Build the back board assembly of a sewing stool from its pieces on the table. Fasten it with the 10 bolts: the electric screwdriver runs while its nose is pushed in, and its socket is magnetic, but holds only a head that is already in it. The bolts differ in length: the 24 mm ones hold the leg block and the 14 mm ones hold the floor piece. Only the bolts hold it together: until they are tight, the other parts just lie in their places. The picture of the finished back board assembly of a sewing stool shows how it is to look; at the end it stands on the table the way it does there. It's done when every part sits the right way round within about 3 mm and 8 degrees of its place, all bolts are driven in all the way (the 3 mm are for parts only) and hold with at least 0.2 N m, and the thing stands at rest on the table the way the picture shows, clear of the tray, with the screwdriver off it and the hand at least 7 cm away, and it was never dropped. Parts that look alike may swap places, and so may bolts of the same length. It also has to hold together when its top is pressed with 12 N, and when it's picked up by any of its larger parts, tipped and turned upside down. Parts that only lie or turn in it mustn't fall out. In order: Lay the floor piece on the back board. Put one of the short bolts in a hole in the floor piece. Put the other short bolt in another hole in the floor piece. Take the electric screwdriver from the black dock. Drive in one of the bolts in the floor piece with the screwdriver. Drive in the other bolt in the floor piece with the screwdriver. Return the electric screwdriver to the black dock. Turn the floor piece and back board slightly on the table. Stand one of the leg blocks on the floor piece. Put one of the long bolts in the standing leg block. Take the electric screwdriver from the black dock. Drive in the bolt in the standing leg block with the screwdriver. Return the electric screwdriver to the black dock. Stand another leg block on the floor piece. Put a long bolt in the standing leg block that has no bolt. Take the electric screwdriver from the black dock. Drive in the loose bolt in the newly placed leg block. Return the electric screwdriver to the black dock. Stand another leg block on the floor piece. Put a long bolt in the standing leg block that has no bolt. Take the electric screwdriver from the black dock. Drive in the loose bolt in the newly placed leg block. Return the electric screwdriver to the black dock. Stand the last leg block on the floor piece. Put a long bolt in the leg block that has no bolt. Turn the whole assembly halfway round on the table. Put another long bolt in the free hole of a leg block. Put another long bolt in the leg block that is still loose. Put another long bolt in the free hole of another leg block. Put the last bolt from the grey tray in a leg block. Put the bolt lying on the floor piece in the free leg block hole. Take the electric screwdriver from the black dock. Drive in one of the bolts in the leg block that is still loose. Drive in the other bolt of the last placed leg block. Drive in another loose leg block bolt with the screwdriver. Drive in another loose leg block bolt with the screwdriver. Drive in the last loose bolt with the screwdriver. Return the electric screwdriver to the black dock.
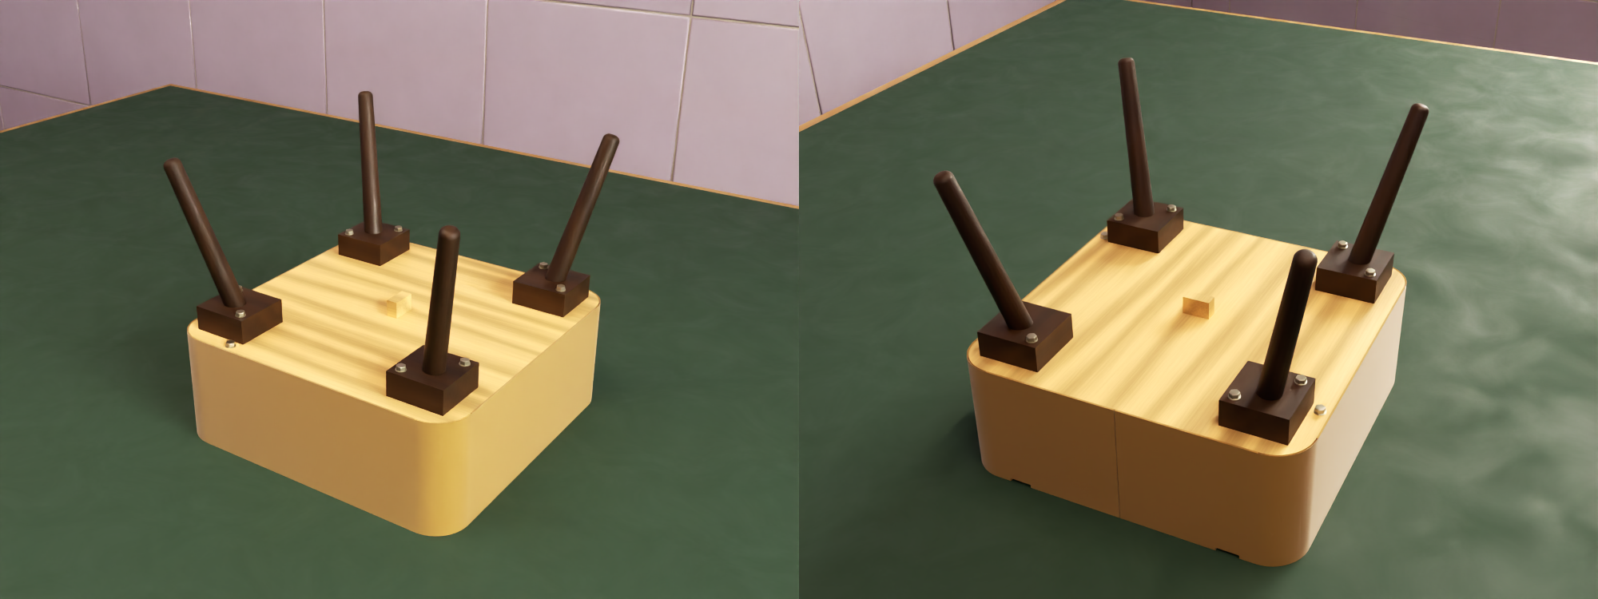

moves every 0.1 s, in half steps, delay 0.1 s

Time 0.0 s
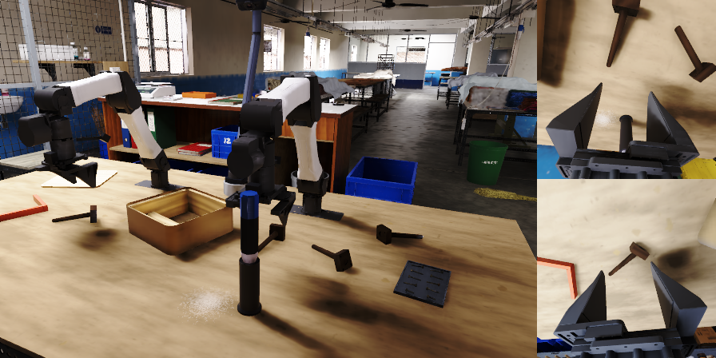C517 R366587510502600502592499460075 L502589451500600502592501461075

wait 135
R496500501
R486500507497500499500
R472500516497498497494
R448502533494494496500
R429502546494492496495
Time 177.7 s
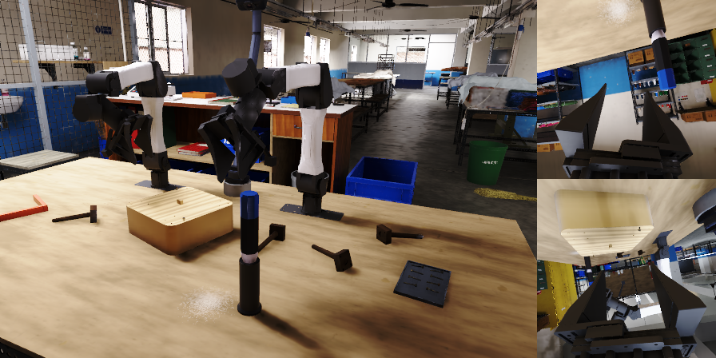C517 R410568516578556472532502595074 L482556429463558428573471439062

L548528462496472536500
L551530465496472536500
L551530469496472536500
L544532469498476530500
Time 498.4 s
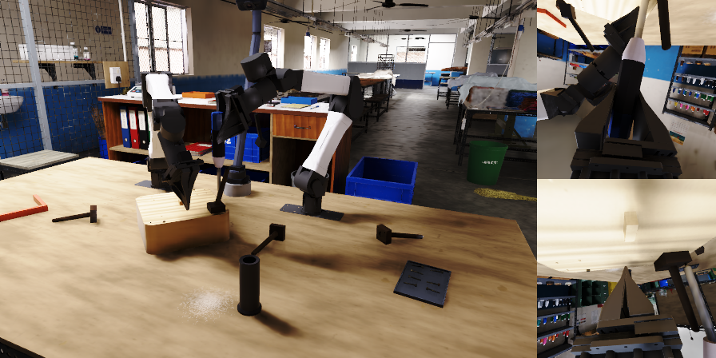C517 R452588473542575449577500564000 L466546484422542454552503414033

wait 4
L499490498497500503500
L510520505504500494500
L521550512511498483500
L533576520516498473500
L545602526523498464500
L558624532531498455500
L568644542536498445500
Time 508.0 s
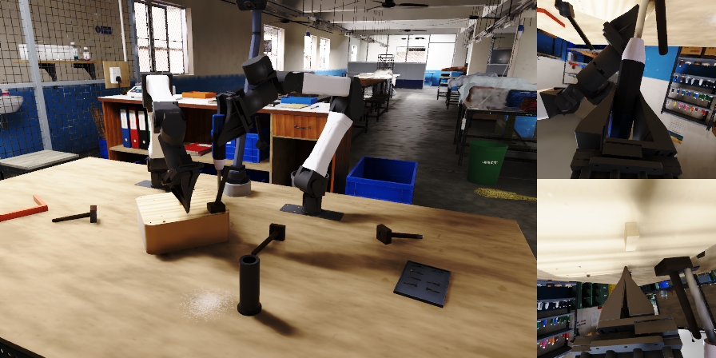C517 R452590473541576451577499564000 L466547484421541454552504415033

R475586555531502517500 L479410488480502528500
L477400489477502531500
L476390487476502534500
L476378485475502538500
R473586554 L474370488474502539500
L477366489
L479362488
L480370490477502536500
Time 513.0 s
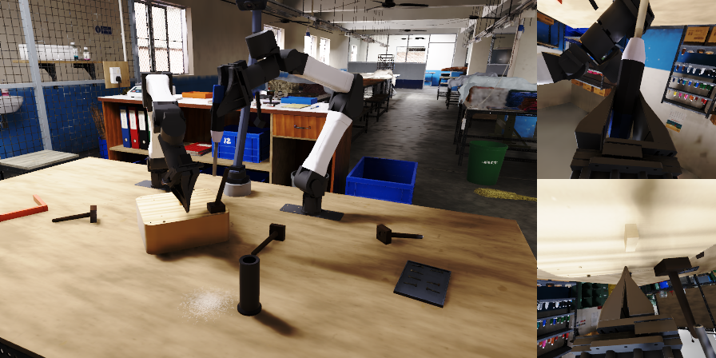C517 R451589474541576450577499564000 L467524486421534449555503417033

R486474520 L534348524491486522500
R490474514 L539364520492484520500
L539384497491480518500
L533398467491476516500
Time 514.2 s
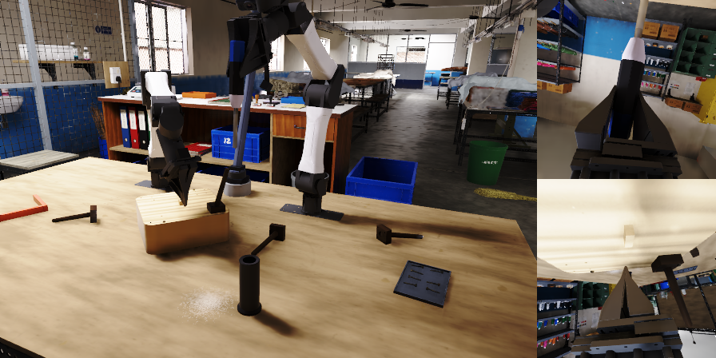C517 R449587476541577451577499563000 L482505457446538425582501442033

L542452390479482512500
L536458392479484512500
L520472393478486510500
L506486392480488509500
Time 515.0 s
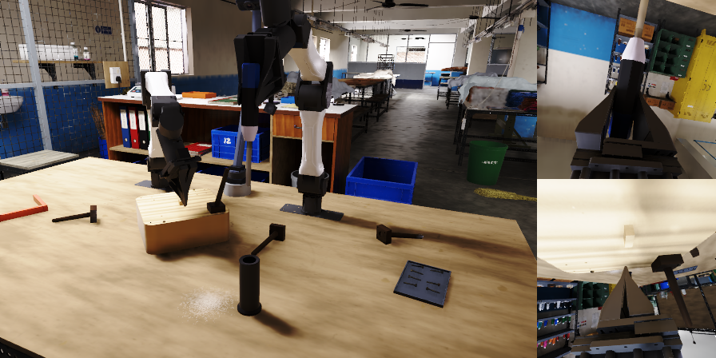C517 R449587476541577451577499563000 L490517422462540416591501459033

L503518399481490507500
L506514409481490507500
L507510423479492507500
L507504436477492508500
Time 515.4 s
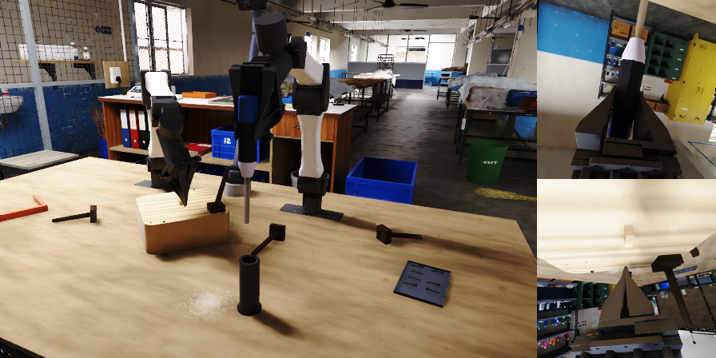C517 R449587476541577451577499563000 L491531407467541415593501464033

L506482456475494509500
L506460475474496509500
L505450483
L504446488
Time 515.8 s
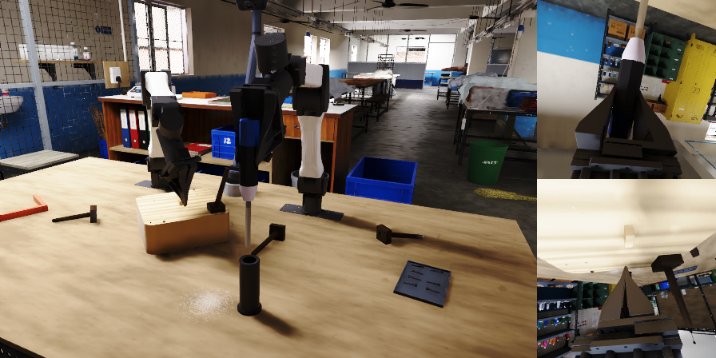C517 R449587476541577451577499563000 L491538402468540414594500465033

hold
L503420490
hold
hold
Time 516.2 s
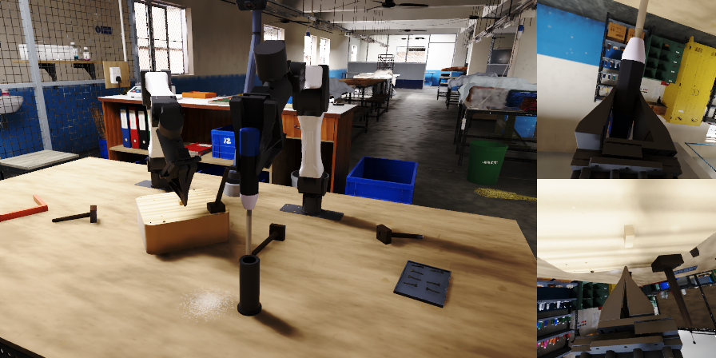C517 R449587476541577451577499563000 L491541402469541415594500466033

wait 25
L503418490
L501422491
L501426491471498508500
L502428493
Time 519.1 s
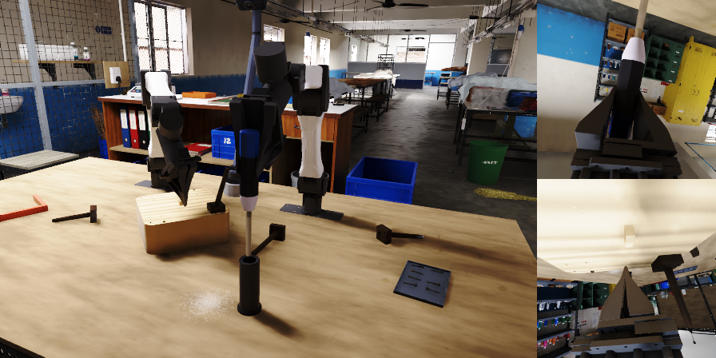C517 R449587476541577451577499563000 L491542402468541415594500466033

L504430492473500507500
L503432490
L499434492
L499440490
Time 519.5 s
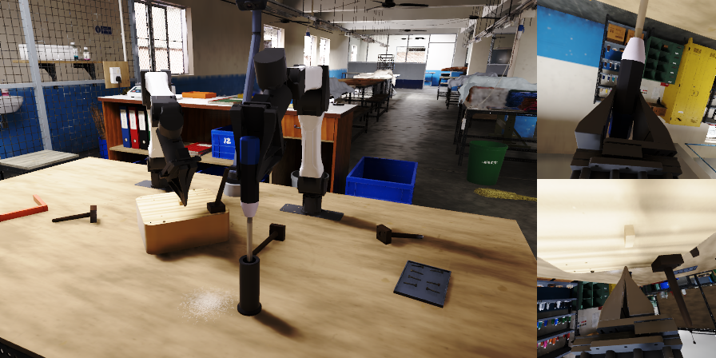C517 R449587476541577451577499563000 L492546402469542415594500466033

L500448489
L500454487
L498458488
L500458487
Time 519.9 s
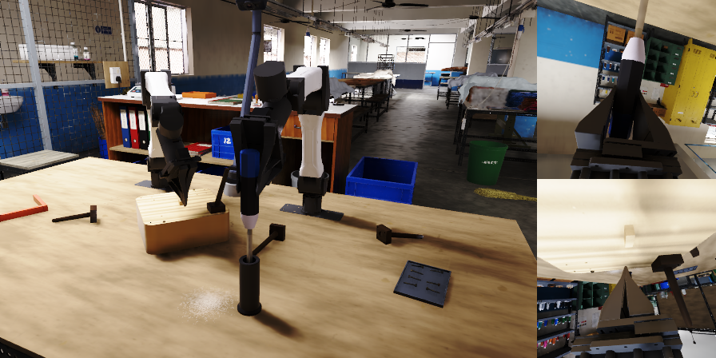C517 R449587476541577451577499563000 L492553402469542415594500466033

L499456485
L499458485
L496464482473500507500
L495472480477500506500
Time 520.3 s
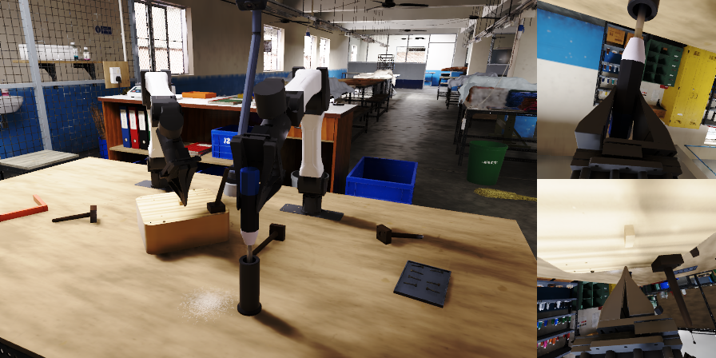C517 R449587476541577451577499563000 L492560401469542415594500466033

L497468480
L496466478
L496466478
L497464480
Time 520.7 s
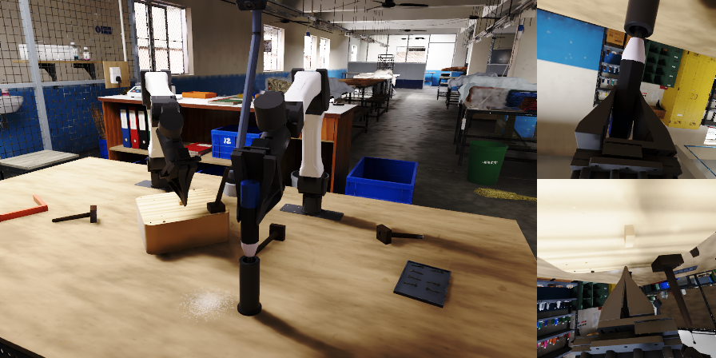C517 R449587476541577451577499563000 L492565402469542415594500466033

L496458478
L496458478
L496460478
L497464480481500507500
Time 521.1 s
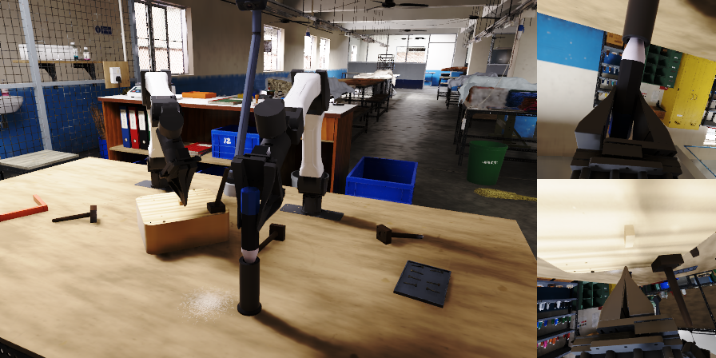C517 R449587476541577451577499563000 L492569402469542415594500466033

L497464480483500506500
L498468482484500503500
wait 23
L498472484487500505500
L501492491494500502500
L504512499499500498500
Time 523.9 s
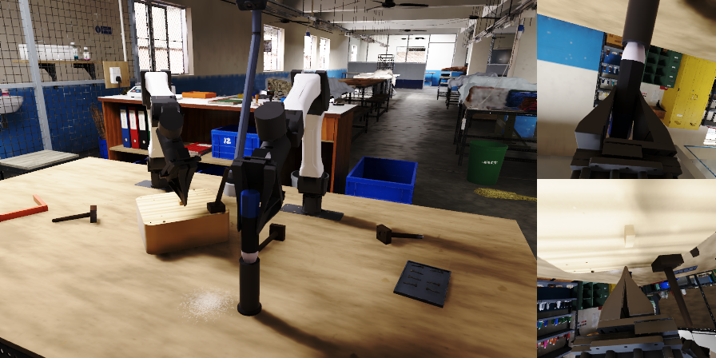C517 R449587476541577451577499563000 L492570402469542415594500465033

L504514501501500497500
L504512501502500499525
hold
hold
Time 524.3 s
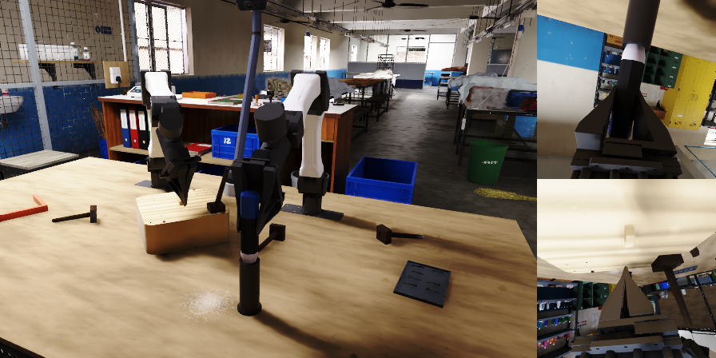C517 R449587476541577451577499563000 L492570402468542415594500465038

hold
hold
hold
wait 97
R498490505500498500514
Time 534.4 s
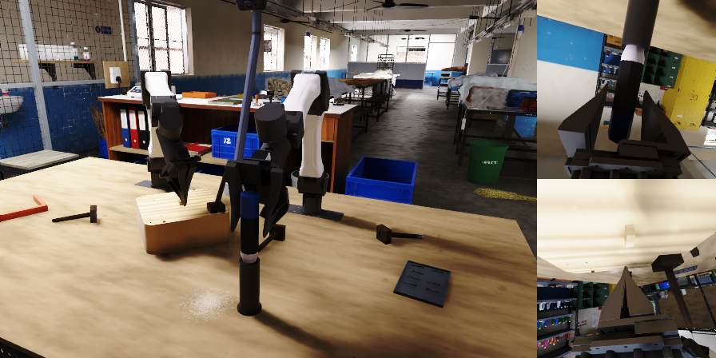C517 R449586476541577451577499563000 L492571402468542415594500465058

R487490507502504499507 L505506507
R474486505504510499505 L507498514
R458480508506520498500 L512494523
R443474514508526499519 L515488531
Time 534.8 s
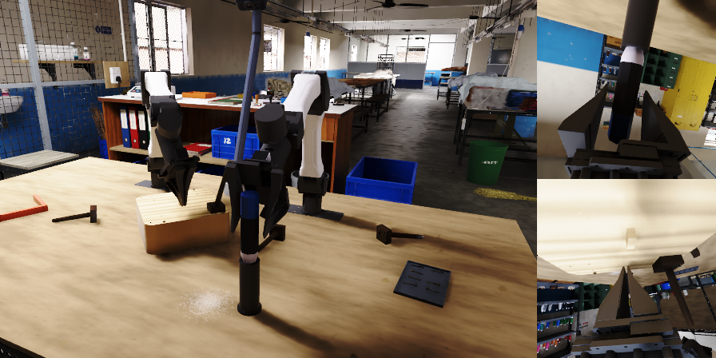C517 R447587477540578452579498561004 L492571403469543415594500465058

R429470521510532499500 L517484541
R418468527514538497503 L519482546
R415472530516542497500 L521484552
R413478531516542497500 L521488554
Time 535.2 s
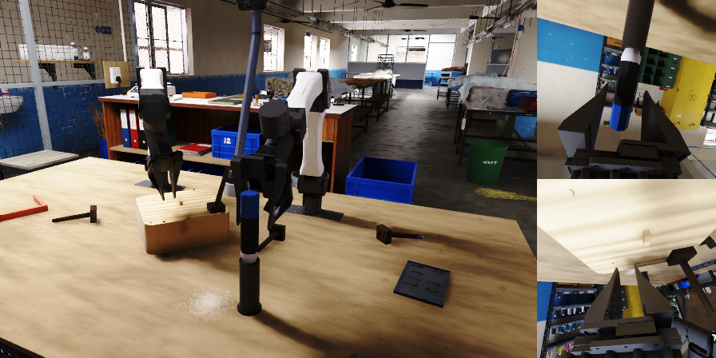C517 R436583479532581450589493546026 L494569408469542415594500465058

R416486527514542497500 L520492550
R419494524514544497500 L516498539
R425500522514542497500 L511502526
R428504519514540497500 L507504514
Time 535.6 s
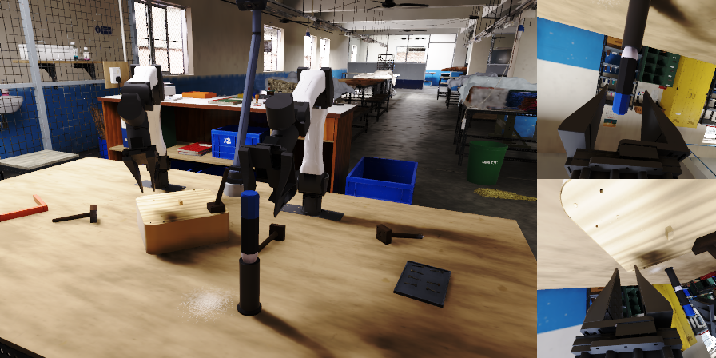C517 R421581483520585452597488520026 L497567416469542415594500465058

R428508519512540498500
R425508522512544498500
R426508524514544497500
R428506525513544495500
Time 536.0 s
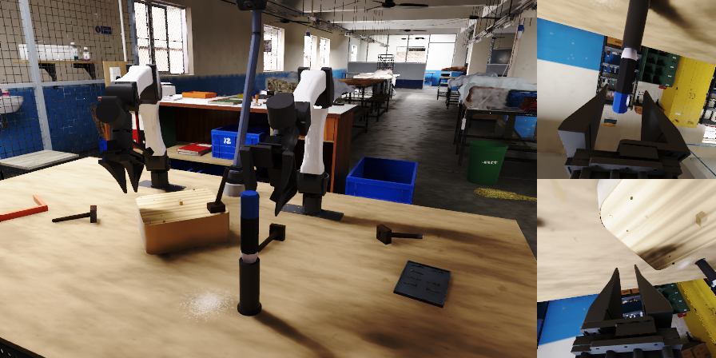C517 R408583486510589455599485493026 L497567417469542415594500465058

R431506527511542496500
R435508527510542499500
R439510530512542498500
R437508533512542498500
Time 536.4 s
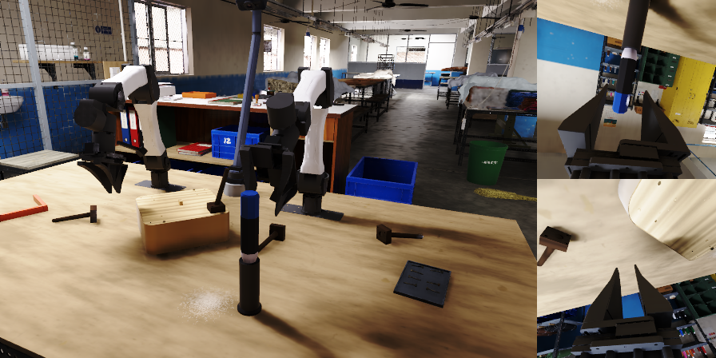C517 R394585490500592461592484463026 L497567417469542415594500465058

R435504533509544497500
R436504535509544497500
R439502538512544498500
R444502539510540499500
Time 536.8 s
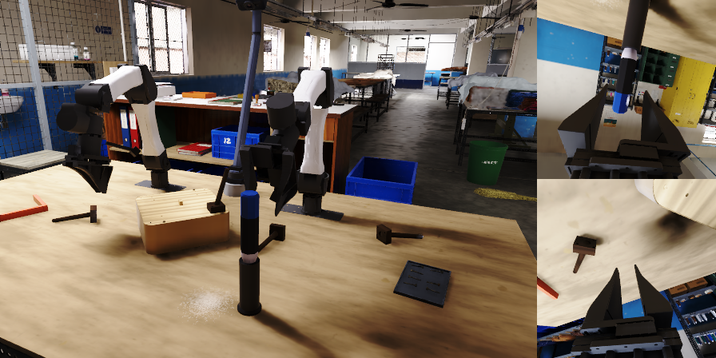C517 R384586494494594467580485442026 L497567417469542415594500465058

R453504534510536499500
R463510526508530497500
R470514523508524499500
R470520523510524499500
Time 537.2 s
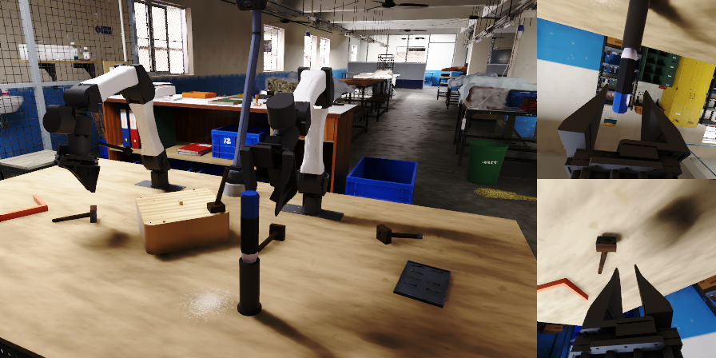C517 R375587499489596474565487425026 L497567417469542415594500465058

R465530521510530499500
R457542517512538498500
R452556513512542498500
R452564508512544498500
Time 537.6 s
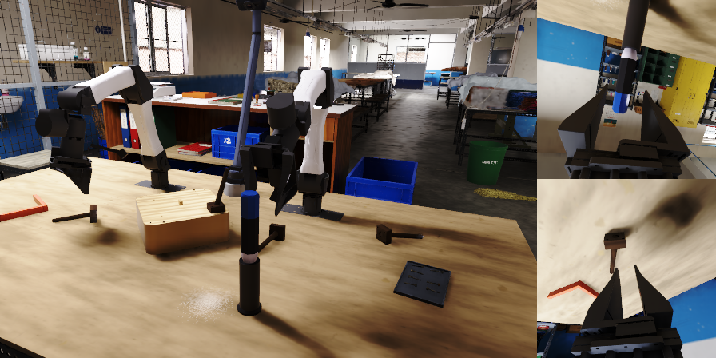C517 R368591502485597481547490412026 L497567417469542415594500465058

R458564508512542498500
R464558511510538499500
R472546510509530501500
R478536510507522502500
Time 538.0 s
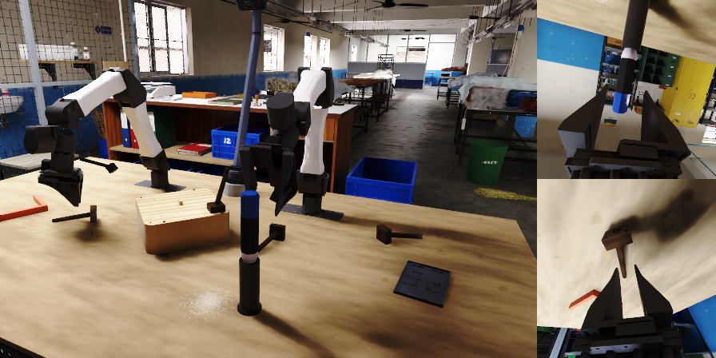C517 R362600503483598490527494404026 L497567417469542415594500465058

R486526507
R492520507504508499500
R496514506
hold
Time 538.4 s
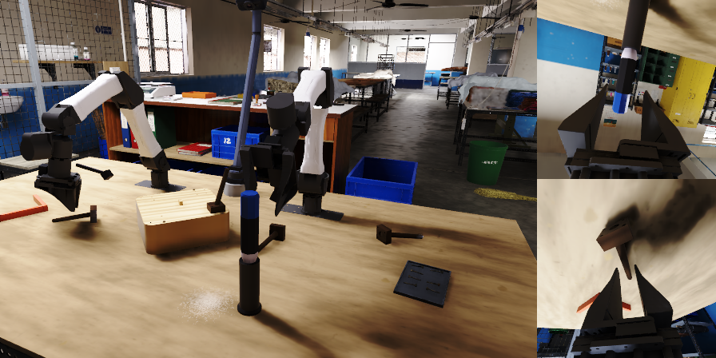C517 R359603503482598493518496402026 L497567417469542415594500465058

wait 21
R499516504504500499500
R500520506504500499503
R500528506
R502534506503500497495
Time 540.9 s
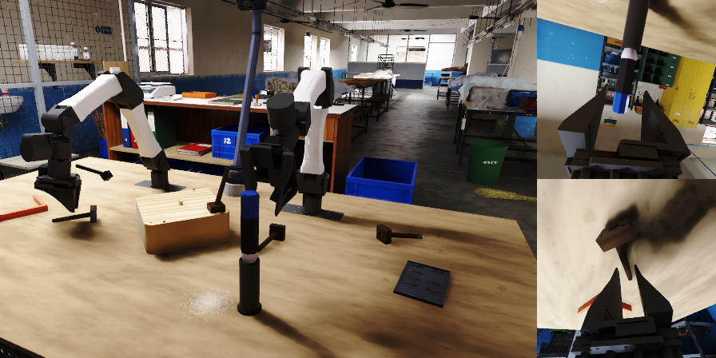C517 R359604504482598493517496402029 L497567417469542415594500465058

R500540506
R500538506
R501534508
R500528506
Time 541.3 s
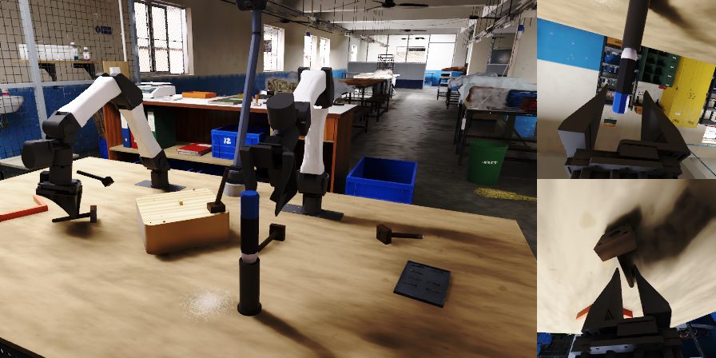C517 R359610504483598494517497402024 L497567417469542415594500465058

R502522506
R502518506
hold
hold
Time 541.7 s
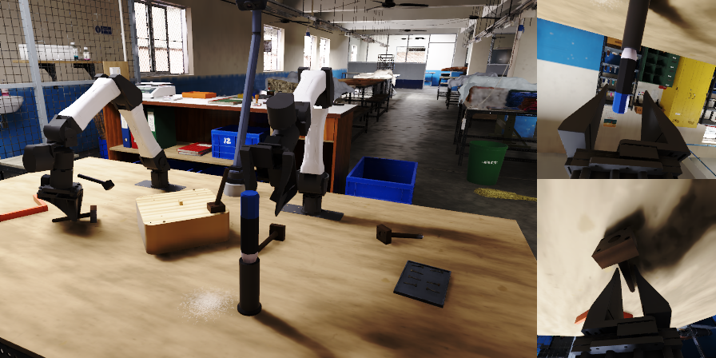C517 R359611504483598493517496402024 L497567417469542415594500465058

hold
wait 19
R499512504501500497476
hold
hold
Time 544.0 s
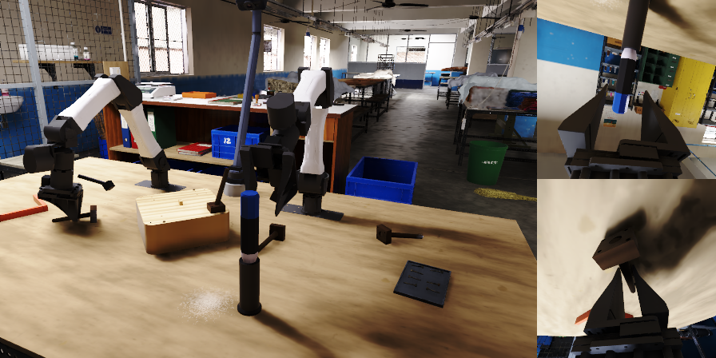C517 R359612504483598493517496402012 L497567417469542415594500465058

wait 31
R501500502
R499484498498500501500
R497470497496504501500
R494460494497510503500
R495456491495518504500
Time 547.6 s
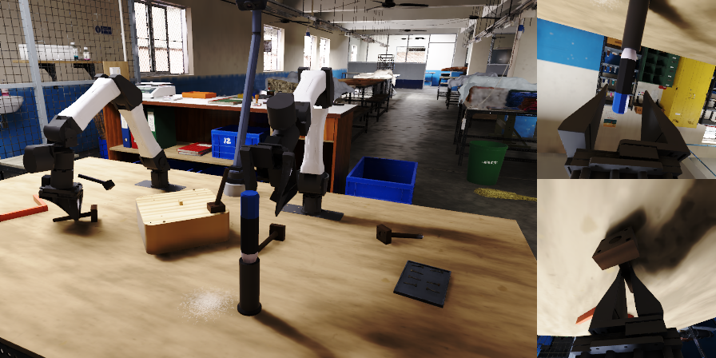C517 R360611505483598494517497401011 L497567417469542415594500465058

R492460490494526502500
R495474491496532501500
R497488492498538501500
R496498495500542500500
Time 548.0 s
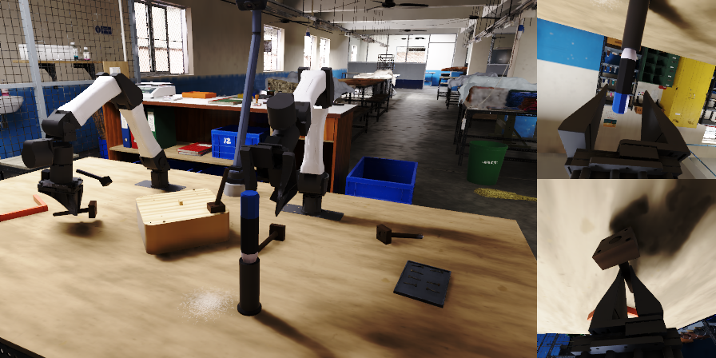C517 R360607504483599497500497400011 L497567417469542415594500465058

R498498494500542500500
R497504499503538501500
R498512507504532501500
R498520507504522501500
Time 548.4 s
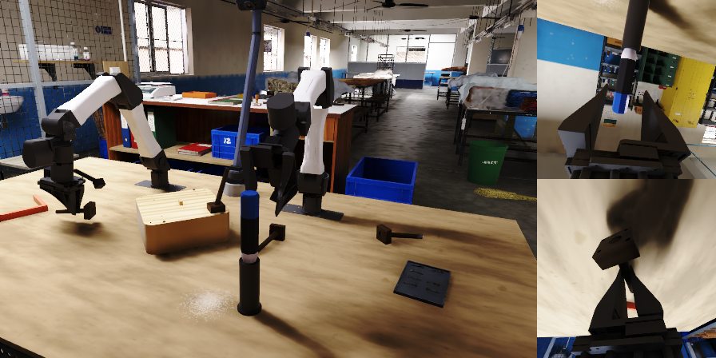C517 R360607504483599502474497403011 L497567417469542415594500465058

R501526502502514499500
R499528503
R501528502
R501524504
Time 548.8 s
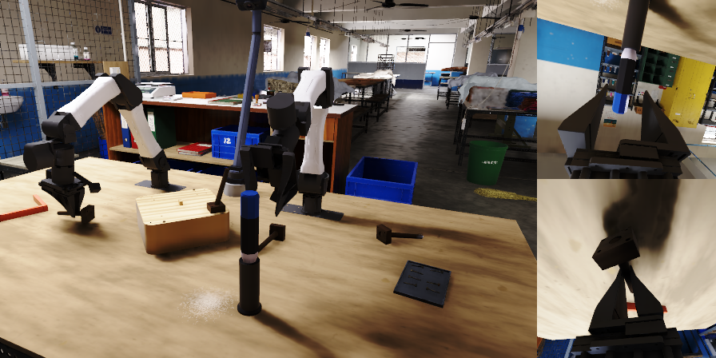C517 R360609503483599502467497406011 L497567417469542415594500465058

R499522504
R501520502
hold
hold
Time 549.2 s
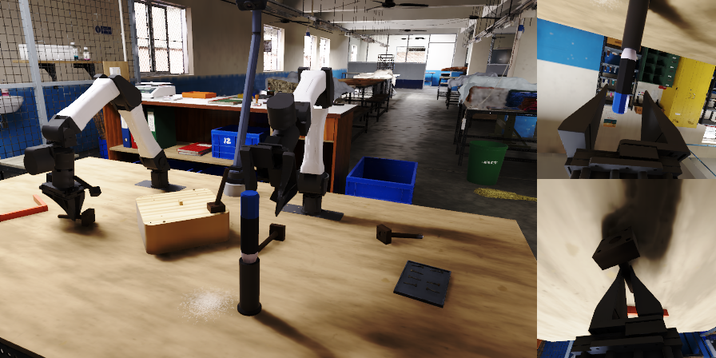C517 R360612503483599503467497406011 L497567417469542415594500465058

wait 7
R501512504503502501500
R499514504
R498514507
hold
R500514506503502501514
R500514506
hold
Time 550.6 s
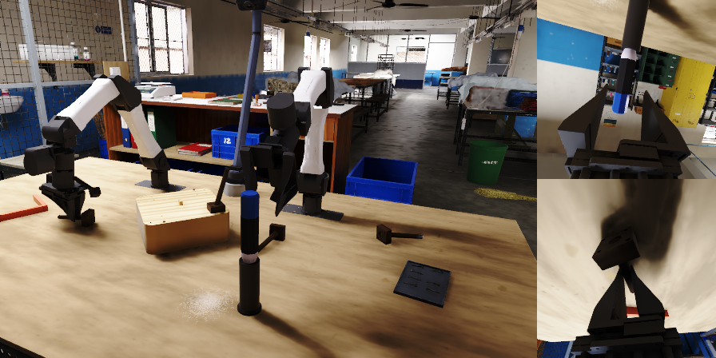C517 R360612504483599503467497406025 L497567417469542415594500465058

hold
hold
R499506503
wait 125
R496500501
R496486499499502503500
R497472499498500501500
R495460498497500499500
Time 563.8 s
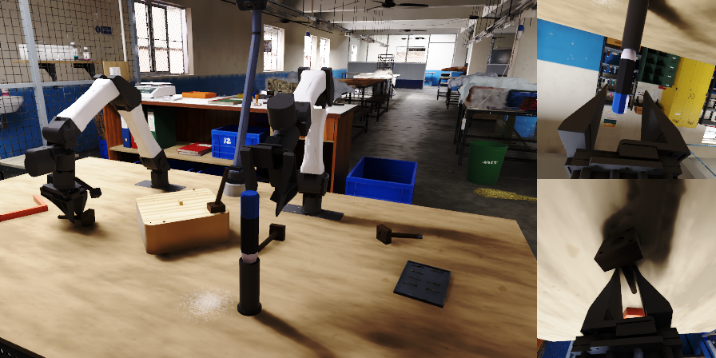C517 R360612504484599504466498406025 L498567417469542415594500466058

R494454494497498492500
R488456496500498483500
R484464502503500473500
R480476505504500464500
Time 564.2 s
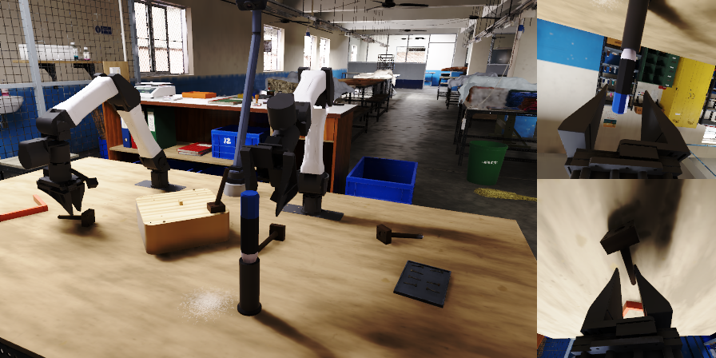C517 R359605504491599504467501405025 L498567417469542415594500466058

R480488509504500458500
R480498509502500457500
R479502507498502458500
R479506505496504463500
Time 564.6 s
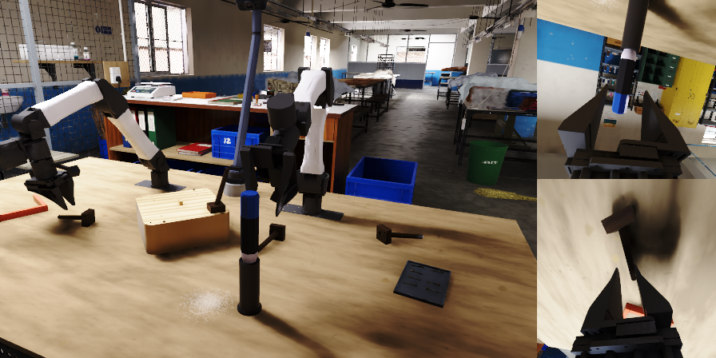C517 R355603506519598506469511406025 L498567417469542415594500466058

R480506503496504470500
R485506501496502478500
R492506501497502484500
hold
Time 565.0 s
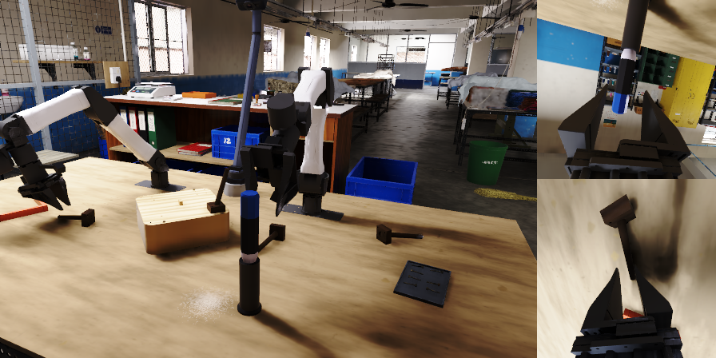C517 R352603506532595502469513406025 L497567417469542415594500466058

R498504501
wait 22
R500506500
R500512500
R501522502501500496503
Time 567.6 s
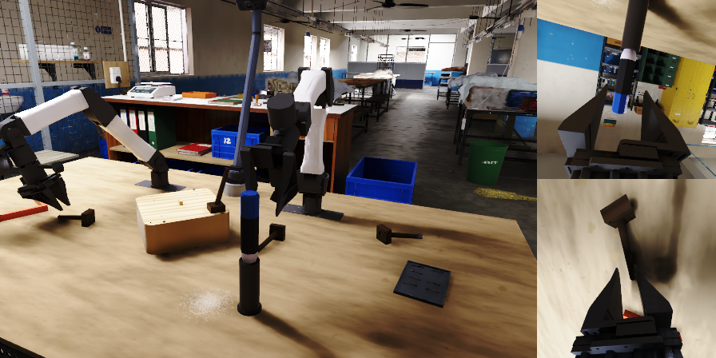C517 R352603507533594502469513406025 L498567417469542415594500466058

R501528502
R503532501501500496496
R503534501
R503536503
